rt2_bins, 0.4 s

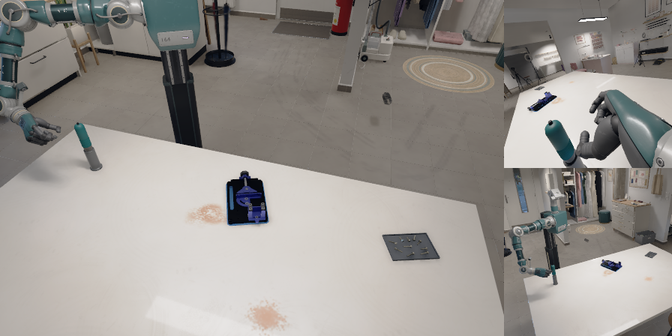R 338 -448 191, 10 83 -55, 98 1 20, 23, tips 17 21 107, 17 73 108, 6 43 74, -10 40 66, -21 39 59. Base. Camera 1430 11 886, -73 17 -66, 23 97 0

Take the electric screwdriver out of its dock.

0 134 127 133 145 131 116 195 128 128 128 128 128 128 128 128 128 128 128 128 128 128 128 128 128 128
